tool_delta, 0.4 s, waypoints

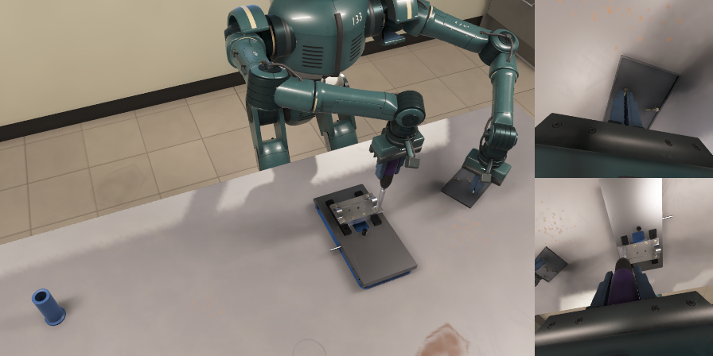R 290 873 794, -2 100 7, -93 0 -36, 35. L 598 1075 905, -1 100 0, -78 -1 63, 3. Base. Camera 1091, 0 75 66, 100 0 0

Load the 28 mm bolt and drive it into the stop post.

R497501513500500500465 L500500501500500500497 B500500500
